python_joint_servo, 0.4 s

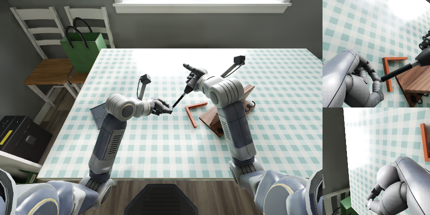R joints 28 32 -43 117 12 -78 150, 570 -112 250, 79 62 -1, 38 -49 -79, 0, tips 16 22 124, 21 27 114, 6 42 76, -10 38 75, -22 36 73. L joints 3 18 -26 115 27 -85 79, 437 -47 143, -7 -88 -48, -86 -19 47, 0, tips 18 -38 106, 19 -50 108, 7 -44 66, -10 -42 59, -22 -41 54. Torso joints 505. Base. Head 0 53. Camera 107 -1 598, 60 0 -80, 0 -100 0
right.servo_j([0.491, 0.554, -0.748, 2.044, 0.213, -1.361, 2.620])
right.gripper.move(0.000)
right.move_thumb(0.016, 0.022, 0.124)
right.move_index(0.021, 0.027, 0.114)
right.move_middle(0.006, 0.042, 0.076)
right.move_ring(-0.010, 0.038, 0.075)
right.move_little(-0.022, 0.036, 0.073)
left.servo_j([0.058, 0.315, -0.449, 2.005, 0.477, -1.484, 1.378])
left.gripper.move(0.000)
left.move_thumb(0.018, -0.038, 0.106)
left.move_index(0.019, -0.050, 0.108)
left.move_middle(0.007, -0.044, 0.066)
left.move_ring(-0.010, -0.042, 0.059)
left.move_little(-0.022, -0.041, 0.054)
torso.move(0.505)
base.move(0.000, 0.000, 0.000)
head.move(0.000, 0.925)

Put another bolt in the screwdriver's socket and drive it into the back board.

right.servo_j([0.487, 0.561, -0.746, 2.042, 0.216, -1.370, 2.624])
right.move_thumb(0.022, 0.045, 0.118)
right.move_index(0.025, 0.010, 0.098)
right.move_middle(0.006, 0.043, 0.073)
right.move_ring(-0.010, 0.040, 0.066)
right.move_little(-0.021, 0.039, 0.060)
left.move_thumb(0.018, -0.042, 0.104)
left.move_index(0.020, -0.048, 0.107)
left.move_middle(0.007, -0.044, 0.067)
left.move_ring(-0.010, -0.041, 0.059)
left.move_little(-0.021, -0.040, 0.054)
